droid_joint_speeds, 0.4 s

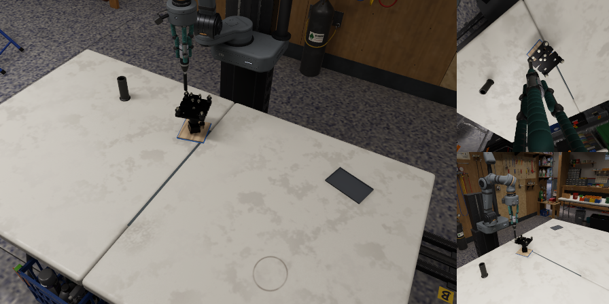R joints 29 -39 0 94 -32 105 149, 461 -29 315, 0 0 -100, -14 99 0, 32. Torso joints 686. Base. Camera 1547 648 1098, -65 -29 -71, -44 90 4

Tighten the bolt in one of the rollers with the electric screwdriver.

[-0.02, -0.01, -0.01, 0.03, 0.02, -0.04, 0.04, 1.00, 0.000, 0.000, 0.000, 0.000]
